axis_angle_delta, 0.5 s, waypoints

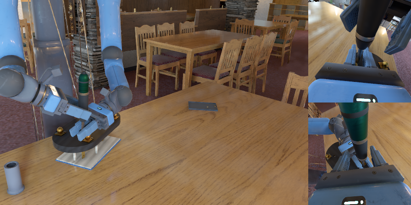R 524 -109 213, 9 85 -52, 99 -14 -6, 62. L 528 -133 138, 31 -90 -29, -93 -36 12, 24. Base. Camera 1291 -403 573, -74 55 -38, 58 81 3

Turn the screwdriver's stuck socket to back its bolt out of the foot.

right position: 0.0 0.2 -0.1; rotation: -1.00 -0.07 -0.04 0.8
left position: -1.1 0.1 0.3; rotation: -0.11 -0.07 -0.99 33.0
base: 0.0 0.0 0.0
